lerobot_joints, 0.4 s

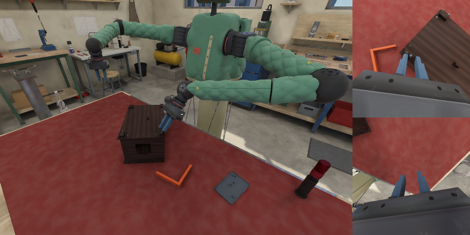R joints 106 71 -110 114 -87 84 -2, 675 -436 1042, 0 0 -100, 70 -71 0, 30. L joints 85 54 -101 127 41 -63 71, 714 164 961, 60 -17 -78, -27 -96 0, 20. Torso joints 712. Base. Camera 1141 603 1434, -63 -53 -56, -65 76 1
{"right_j1.pos": 106.4, "right_j2.pos": 70.9, "right_j3.pos": -109.9, "right_j4.pos": 114.5, "right_j5.pos": -87.3, "right_j6.pos": 83.6, "right_j7.pos": -2.4, "right_grip.pos": 27, "left_j1.pos": 84.9, "left_j2.pos": 54.4, "left_j3.pos": -101.0, "left_j4.pos": 127.4, "left_j5.pos": 41.2, "left_j6.pos": -62.9, "left_j7.pos": 71.0, "left_grip.pos": 18, "t1.pos": 711.7, "forward.pos": 0.0, "left.pos": 0.0, "turn_left.pos": 0.0}

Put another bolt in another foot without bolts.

{"right_j1.pos": 106.4, "right_j2.pos": 71.0, "right_j3.pos": -109.9, "right_j4.pos": 114.5, "right_j5.pos": -87.3, "right_j6.pos": 83.6, "right_j7.pos": -2.4, "right_grip.pos": 27, "left_j1.pos": 85.4, "left_j2.pos": 54.6, "left_j3.pos": -100.7, "left_j4.pos": 127.7, "left_j5.pos": 42.0, "left_j6.pos": -63.3, "left_j7.pos": 70.7, "left_grip.pos": 10, "t1.pos": 711.7, "forward.pos": 0.0, "left.pos": 0.0, "turn_left.pos": 0.0}
